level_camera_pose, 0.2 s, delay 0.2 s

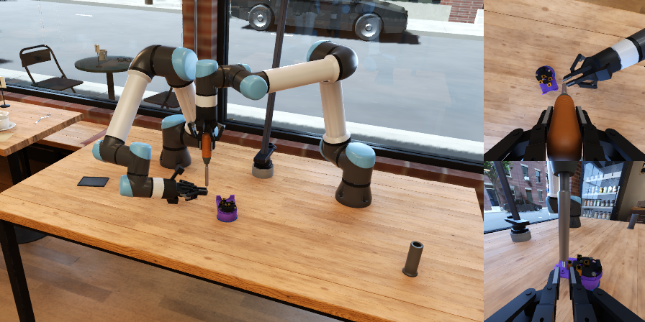R -124 808 1414, 92 22 32, 33 0 -94, 13. L -103 614 1420, 1 100 1, -98 1 18, 35. Camera 1664, 2 43 90, 100 -4 0
R469702603592522532533500406013 L474654605501600501402501518035

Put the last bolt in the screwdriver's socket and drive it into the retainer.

R465701603592524532533500406013 L485651602499600501402499518025
